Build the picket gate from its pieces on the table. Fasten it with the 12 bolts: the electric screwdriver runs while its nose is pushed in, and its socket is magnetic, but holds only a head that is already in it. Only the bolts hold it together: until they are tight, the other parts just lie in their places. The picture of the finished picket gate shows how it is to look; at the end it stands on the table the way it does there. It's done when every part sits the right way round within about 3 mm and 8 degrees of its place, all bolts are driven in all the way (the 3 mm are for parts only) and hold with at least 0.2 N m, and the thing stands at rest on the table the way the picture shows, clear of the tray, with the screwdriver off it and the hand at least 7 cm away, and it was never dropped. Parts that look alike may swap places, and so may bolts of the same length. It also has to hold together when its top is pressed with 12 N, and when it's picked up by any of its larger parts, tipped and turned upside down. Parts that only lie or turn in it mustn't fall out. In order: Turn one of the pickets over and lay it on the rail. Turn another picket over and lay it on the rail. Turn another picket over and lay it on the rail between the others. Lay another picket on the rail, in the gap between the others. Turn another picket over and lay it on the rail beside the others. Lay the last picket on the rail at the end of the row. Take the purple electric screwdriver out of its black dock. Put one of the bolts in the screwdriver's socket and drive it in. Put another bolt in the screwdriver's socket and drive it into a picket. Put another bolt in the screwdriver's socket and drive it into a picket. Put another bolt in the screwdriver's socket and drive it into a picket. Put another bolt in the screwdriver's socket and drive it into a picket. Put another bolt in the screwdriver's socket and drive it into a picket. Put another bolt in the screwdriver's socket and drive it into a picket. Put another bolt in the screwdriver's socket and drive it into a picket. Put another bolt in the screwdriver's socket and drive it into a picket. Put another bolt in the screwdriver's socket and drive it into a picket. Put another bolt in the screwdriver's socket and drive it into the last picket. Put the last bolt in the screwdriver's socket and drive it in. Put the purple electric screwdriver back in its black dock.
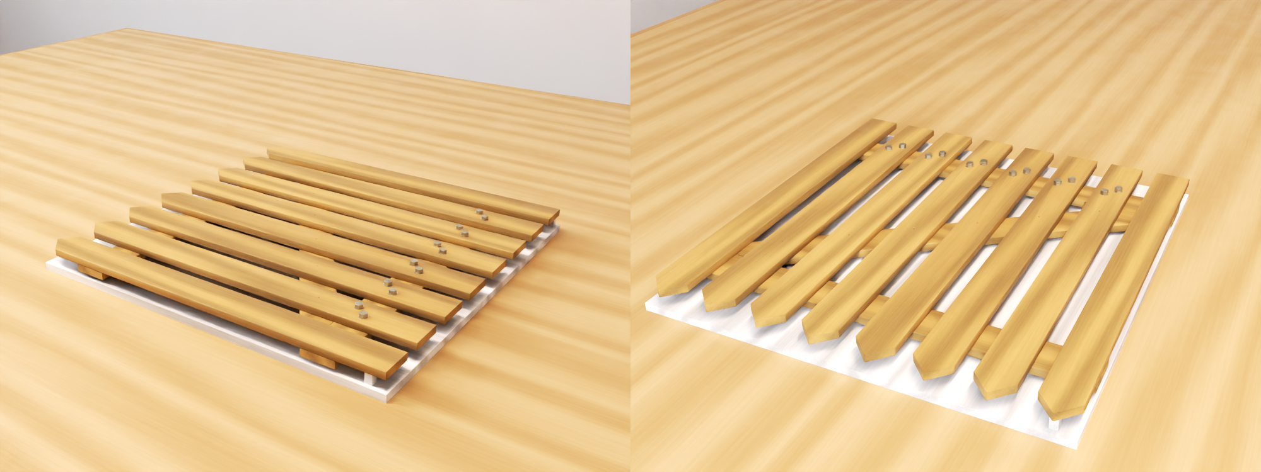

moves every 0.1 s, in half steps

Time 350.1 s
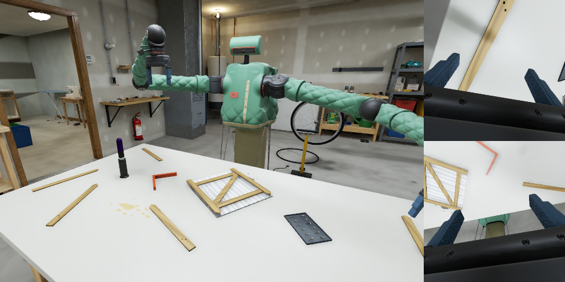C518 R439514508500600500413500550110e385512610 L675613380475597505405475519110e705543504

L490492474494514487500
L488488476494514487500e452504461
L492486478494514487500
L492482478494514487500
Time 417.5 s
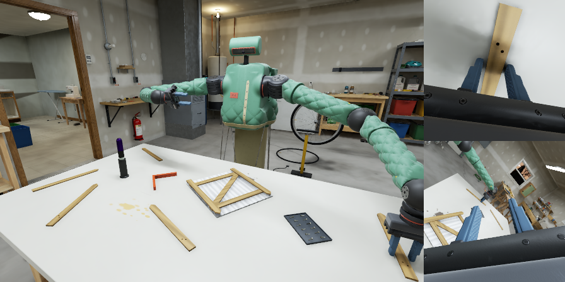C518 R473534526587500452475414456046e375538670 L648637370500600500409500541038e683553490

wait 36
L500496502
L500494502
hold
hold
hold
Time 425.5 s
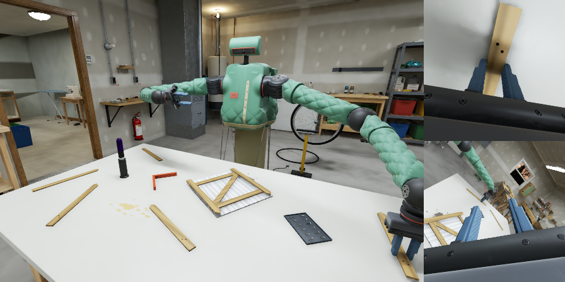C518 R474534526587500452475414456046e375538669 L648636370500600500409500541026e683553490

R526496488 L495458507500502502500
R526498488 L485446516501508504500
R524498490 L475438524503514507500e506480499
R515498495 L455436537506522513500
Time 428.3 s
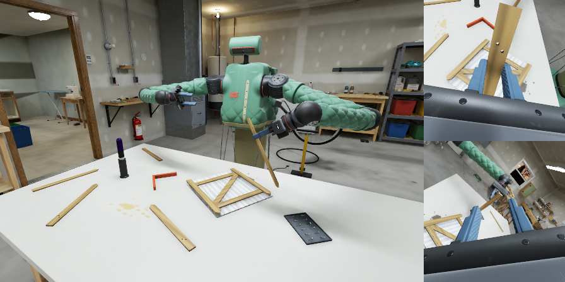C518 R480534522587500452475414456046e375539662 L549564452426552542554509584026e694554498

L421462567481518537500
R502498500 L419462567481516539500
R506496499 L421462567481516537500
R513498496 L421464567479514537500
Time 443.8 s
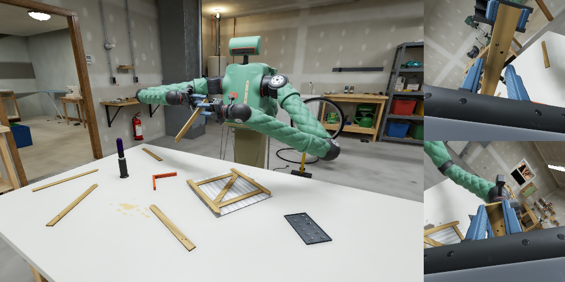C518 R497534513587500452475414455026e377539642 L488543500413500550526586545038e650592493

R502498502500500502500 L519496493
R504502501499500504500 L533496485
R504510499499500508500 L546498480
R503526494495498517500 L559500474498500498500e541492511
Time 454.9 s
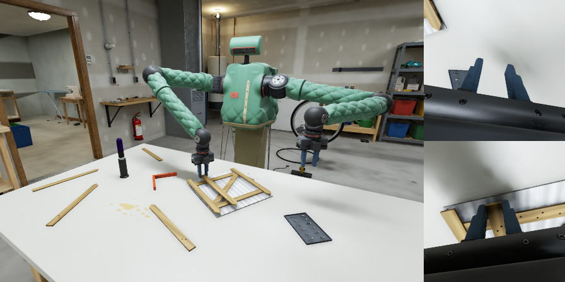C518 R491632493500600501587500548026e417502565 L609598453501600501600499503038e718538516

R495506505
R497506504
R500504502
R500504502
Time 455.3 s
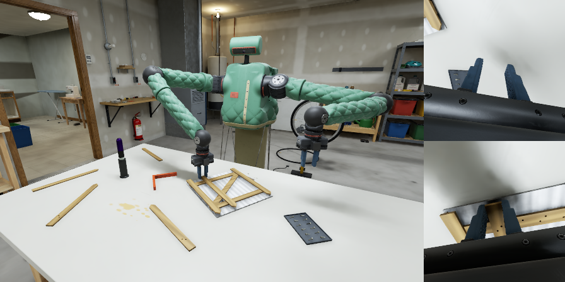C518 R490634493499600501587501548026e418503564 L609598453501600501600499503038e718538516

R500502502
R500496502
hold
hold
R499498504
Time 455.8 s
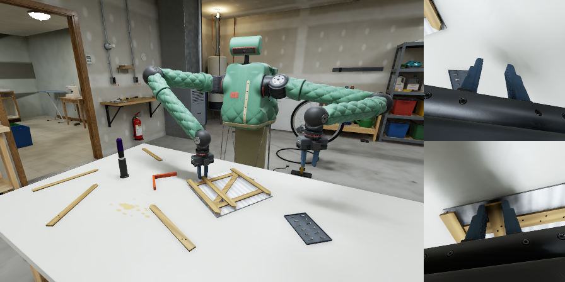C518 R490634493499600501587501548026e418503564 L609598453501600501600499503038e718538516

hold
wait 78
R500498502500500500514
R500496502500500500512
hold
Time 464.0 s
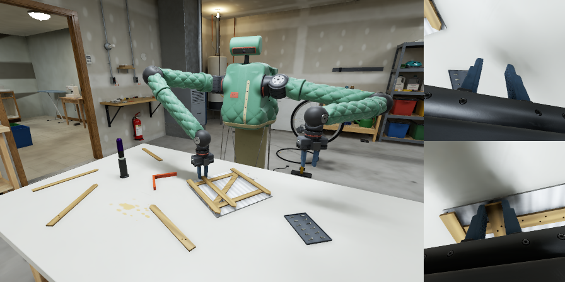C518 R490634493499600501587500548027e418503564 L609598453501600501600499503038e718538516

hold
hold
R500496502 L493492507502494502500
R500492502 L486488510503488505500
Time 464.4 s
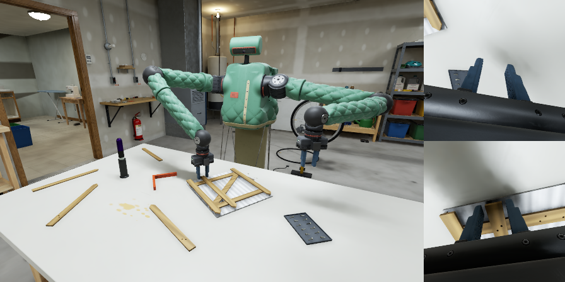C518 R490634493499600501587500548038e418503564 L608598453500600502600500505038e718538516

R499484504 L475482516508478512500
R497474506 L464474522511468516508
R490466512500498500500 L452466528517458519500
R480460521 L441460534523452522500
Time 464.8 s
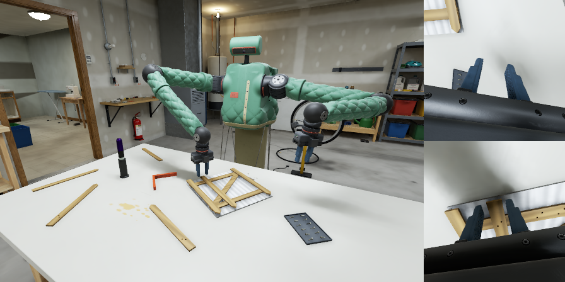C518 R489629494499600501587500549038e416500567 L601593457488599509596509528038e717538515

R464458534500498500500 L435458535527448521500
R449458550500496500500 L433458537529446521500
R436464562500496498500e436508574 L435460535531448520500
R427466568500496500500e428516585 L435460537535450518500e484516485
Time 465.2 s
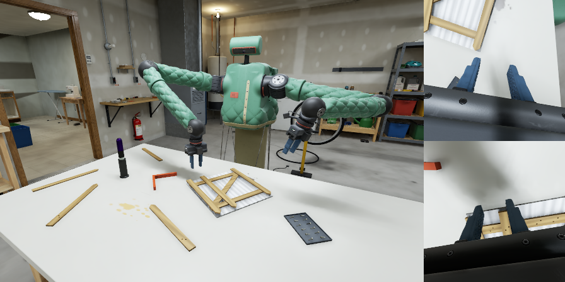C518 R480621503499600500586500551038e406496579 L587585464468593520576513564046e715540513

R424472572500496500500 L432462539538452517500
R427474568500494500500e442510585 L435462537538454515500
R429482571e439532595 L437468538542454513500
R424484572500496500500 L435466535546454514500
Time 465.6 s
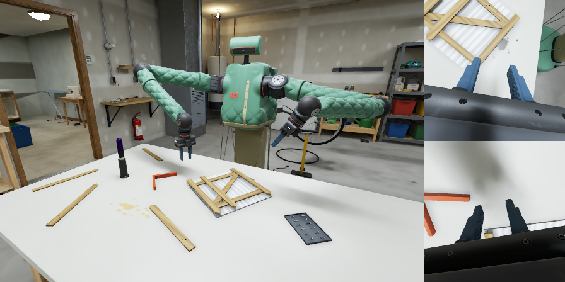C518 R464616518499600500584500554038e391498601 L573577472450581530548497588046e713542512

R422490574500494500500 L435466535547458512500
R420494575500494500500e453534606 L433468537549460511500
R422500574502496500500 L435472537549464509500
R422504576500496500500 L435474537552466507500
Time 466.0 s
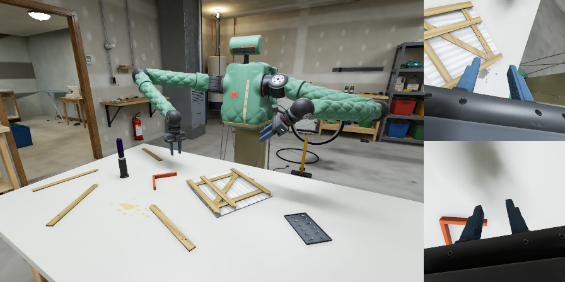C518 R447615533500600500582500557038e381503625 L558571479434564539522467592046e710546509

R424508572500494500500e472536603 L435474537554468507500
R422512574e474552611 L433476537557470508500
R422516574500496500500 L433478537558474506500
R423520572500494500500 L432480539558478504500
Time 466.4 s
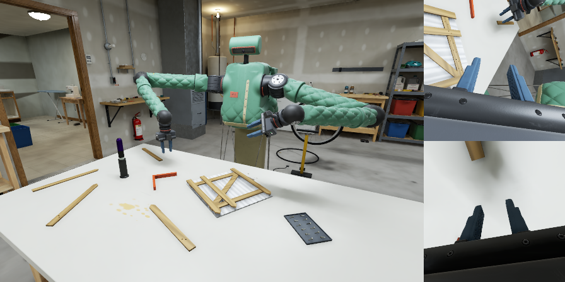C518 R430618549500600500580500560038e375511650 L544566486422543545505432573046e705554507

R429526567e495532586 L435482537558480504500
R436530562500496500500e498542581 L435486535560482504500e456554482
R449528550 L437488534560486502500
R461520536500498502500 L437486534560490502500
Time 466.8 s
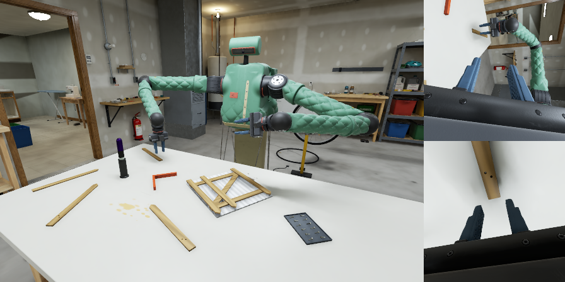C518 R417624561500600500578500562038e374517669 L530563493415521549499407538046e697563503

R480520521 L444496533557492502500
R492510509 L455494527546494502500
L468494521534496502500
L481496513520498501500
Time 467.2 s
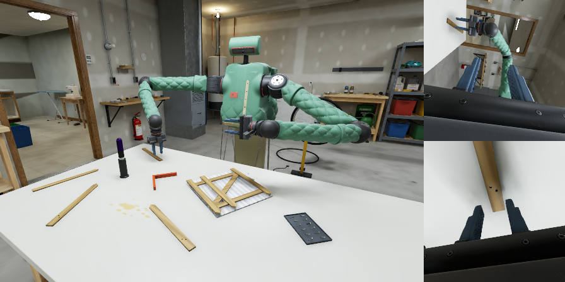C518 R413627564500600500578500563038e375519672 L519563498413502549499400503046e689573502

L493496507510500502500
hold
L502498502500500500500
hold
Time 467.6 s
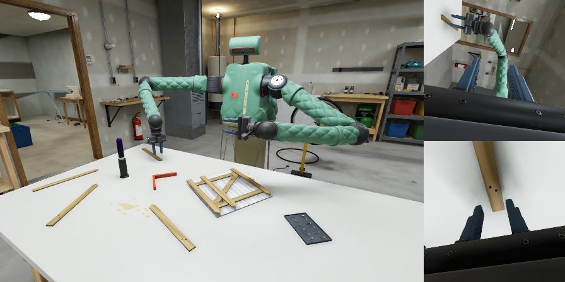C518 R414627564499600500578501563038e375519672 L518563499413500549500400499046e688575502

hold
hold
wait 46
R502498502
R502504502
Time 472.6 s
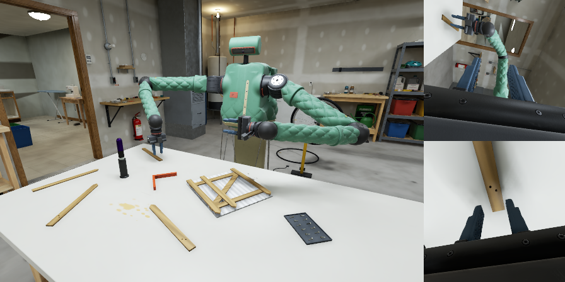C518 R414627564499600500578500563038e375519672 L518563499413500549499400499046e688574502

R504510503
R504518503
R504524503
R502530502
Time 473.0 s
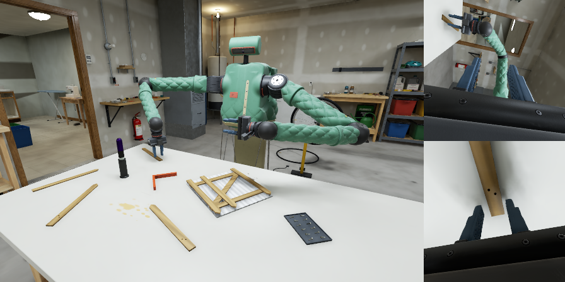C518 R414632564500600500578500563038e374520671 L518563499413500549499400499046e688574502

R501528504
R502522502
R502514502500500500500
R502508502
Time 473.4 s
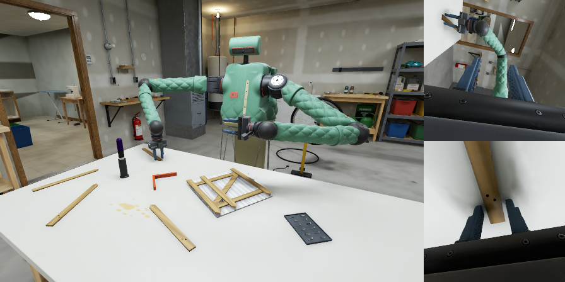C518 R414637565500600500578500563038e374522669 L518563499413500549499400499046e688574502

R500502500
hold
hold
hold
hold
hold
hold
R502498502
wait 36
R502496500500500500462
hold
hold
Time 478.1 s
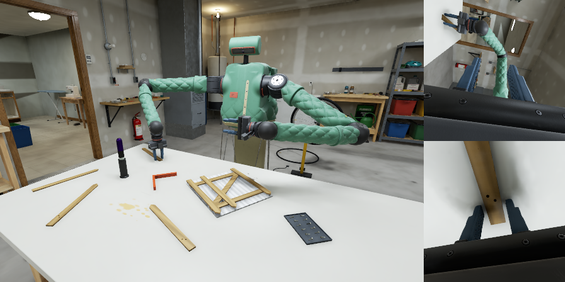C518 R414637564500600500578500563038e374523669 L518563499413500549499400499046e688574502

R502498502
hold
hold
hold
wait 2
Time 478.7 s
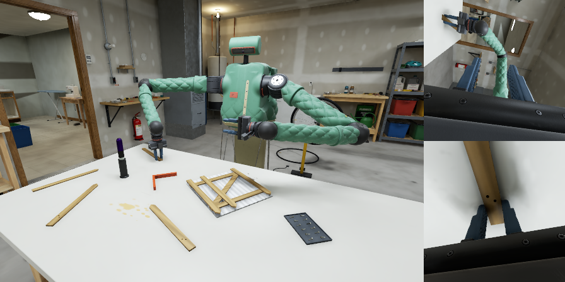C518 R414637565500600500578500563026e374523669 L518563499413500549499400499046e688574502

R502490500 L495496503
R502482500 L488496508
R502470500500500498500e499488496 L481496513
R505458497499502496500 L477496516
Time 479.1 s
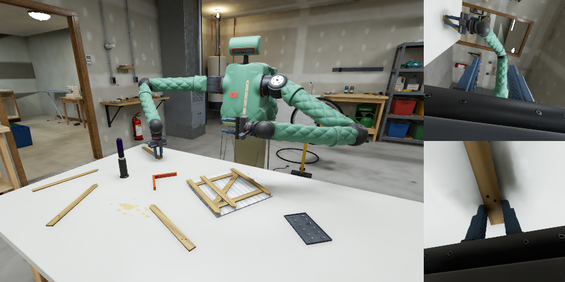C518 R414633564501600500578499563026e374521670 L515562500413500549500400499046e686575501

R516444489495508491500 L477498516
R528434480493514484500 L479500515
R542428469490522474500 L488498508
R554424457486528465500e500490500
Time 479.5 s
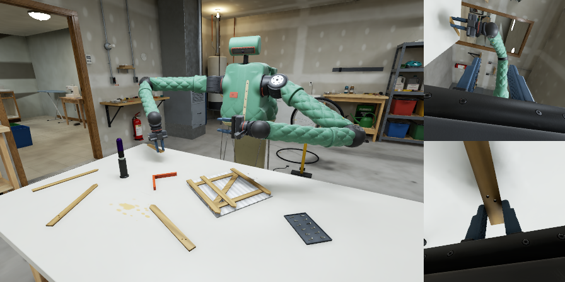C518 R419622560512599495583493555026e375519674 L511563503413500549500400499046e682577499

R562424448485530461500 Le492506497
R567424443487532457500e500496490
R569426443490532454500 Le491512494
R568420439490530452500e497498481
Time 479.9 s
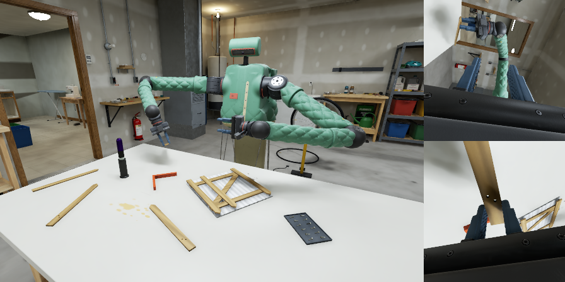C518 R433606548538590480589471536026e375518674 L511563503413500549499400499046e682578499

R569426441492530450500
R571432441495530448500 L501502504
R570428437497526449500 L497498504
R572430437497524449500 L493498505
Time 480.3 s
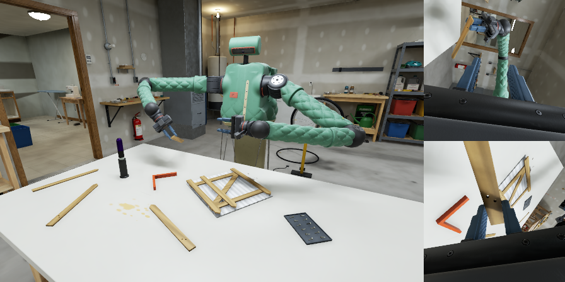C518 R449589534565568466576437518026e374520670 L510563503413500549499400499046e682577499

R574434438499522447500e498526451 L488498508
R571436439501520445500 L483498513
R574438438503518446500 L479496515
R576444438503516446500 L475496516
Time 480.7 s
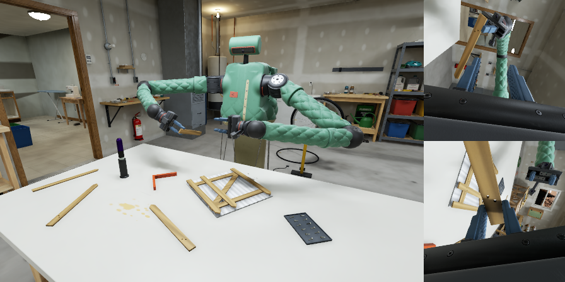C518 R465577521580541456549413507026e374526661 L506563505413500549500400499046e679577498

R574446436503512446500 L479496515
R574448434506510444500 L483498513
R572456437505508448500e517586426 L488496508
R568464445504506456500 L493496507
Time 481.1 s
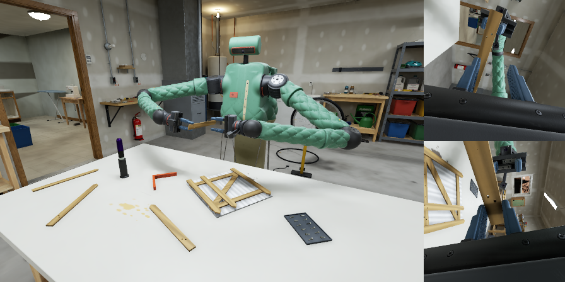C518 R479567507587511452513401501026e376541648 L502563507413500549499400499046e675578496

R561472456504504468500
R549480466504502478500
R534488480
R522496490499500496500
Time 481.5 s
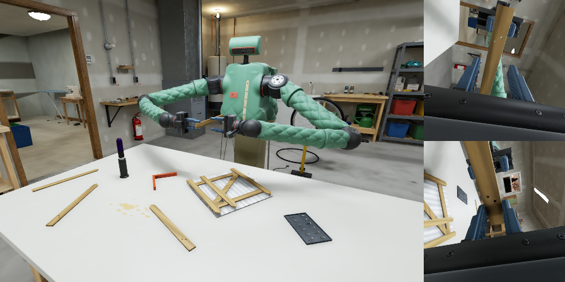C518 R488564501587501451501400499026e380551638 L502563507413500549500400499046e675578495

R511496498
R504498501
hold
hold
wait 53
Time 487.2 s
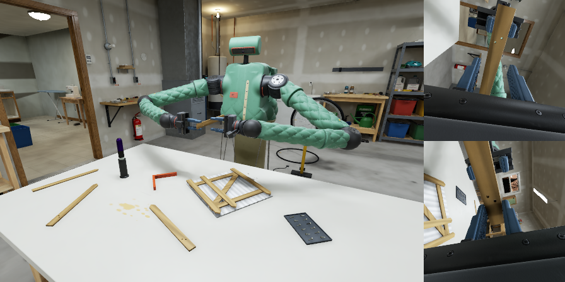C518 R489564500587500451500400500026e380552637 L502563507413500549499400499046e675578495

L497498504
L493498507
L484498511498500500500
L480498513
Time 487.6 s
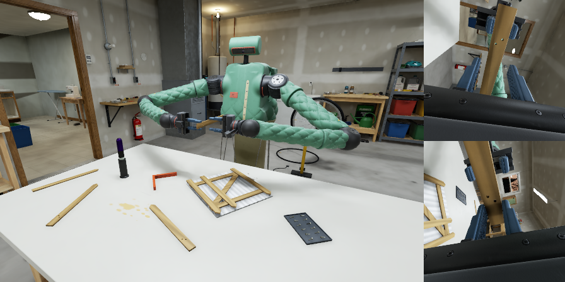C518 R489564500587500451500400500026e380552637 L500563509413500549499400499046e673578495

L475498514
L475496516498500500500
L479496515
L486498512
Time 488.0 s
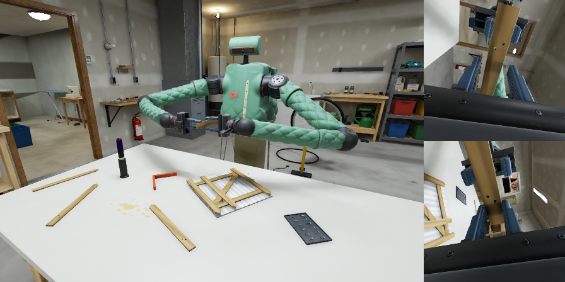C518 R489564500587500451500400500026e380552637 L495563511413501549499400500046e668579492

L491498507
L495498505
hold
hold
L502496502500500500460
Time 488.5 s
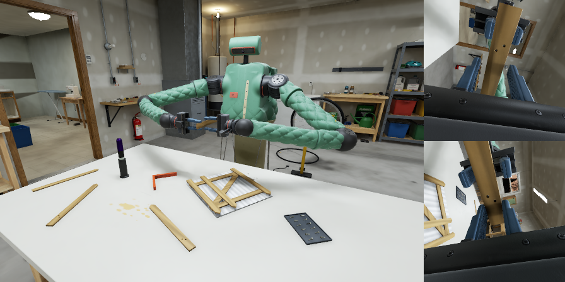C518 R489564500587500451500400500026e380552637 L494563512413501549499400500046e667579492

L502496502500500500460
L500496502500500500460
L500498502500500500469
hold
hold
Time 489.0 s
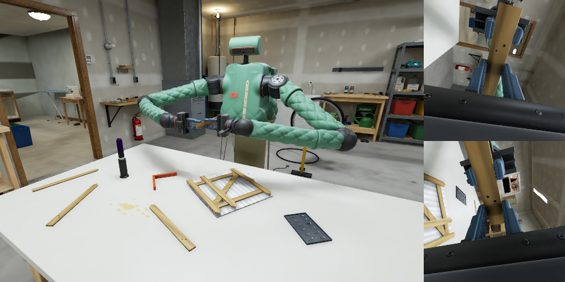C518 R489564500587500451500400500026e380552637 L494563512413501549499400500026e667579492

hold
hold
hold
hold
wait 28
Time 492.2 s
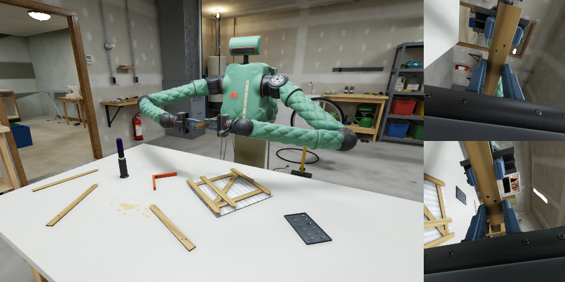C518 R489564500587500451500400500026e380552637 L494563512413501549499400500026e667579492

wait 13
R502498502500500500514
R502496502500500500512
hold
hold
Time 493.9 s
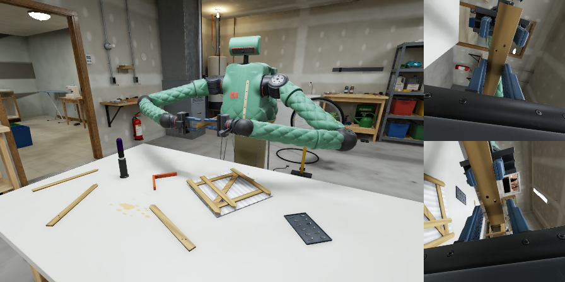C518 R489564500587500451500400500040e380552637 L494563512413501549499400500026e667579492

R502498502
hold
R497498504
R491496507
R480496513 L502496502498500500500
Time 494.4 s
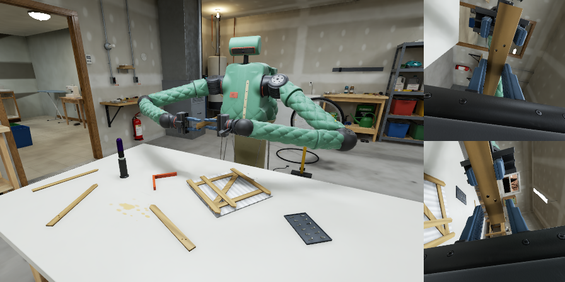C518 R488564501587500451500400500038e380552638 L494563512413501549499400500026e667579492

R468496523 L504496501496500499500
R454498531502500502500 L509496497490502498500
R442502539503500505500 L517498493478502496500
R437506546508500514500 L525502486466504496500
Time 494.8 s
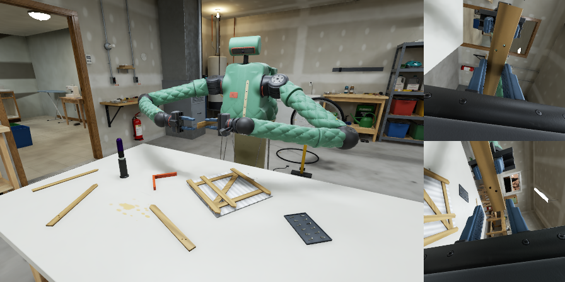C518 R479564506587502451501400498038e378549647 L495563511413506549498400509026e668575490

R436510552514500525500 L534508482454506494500
R437514556518500534500 L536518478446508493500
R436522562525498545500e490418547 L539530476441512492500
R436530564530498552500e494440544 L536542480441516492500
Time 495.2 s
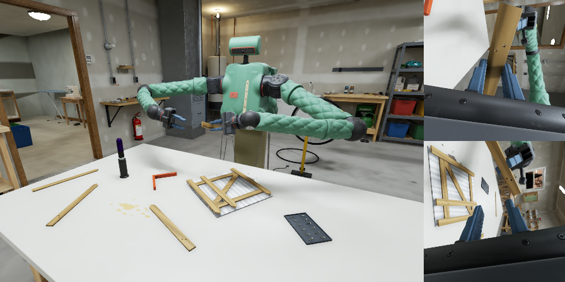C518 R465568518584529453525404486038e375532661 L503567506417529548495411545026e674563488

R434536564531500554500e498454536 L534546482443518490500
R432544565531500556500 L532552481441522490500
R432544565531500556500 L530552481443526490500
R431548567533500556500 L527558482445528488500
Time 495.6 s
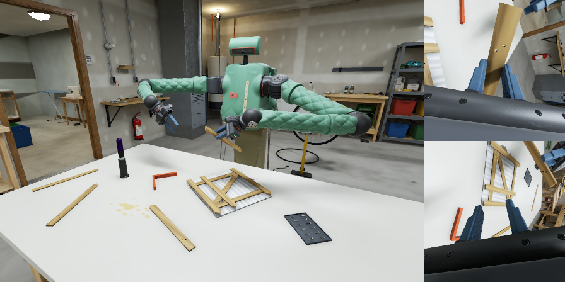C518 R452576530568563462555422469038e374521671 L508577503426551543499434575026e675558487

R434548566533500556500 L527556484447530487500e480480484
R432552565533498556500 L527558486448534485500
R436552564533498556500 L525554486450536485500
R439552560531500554500e499478469 L522556488452538484500
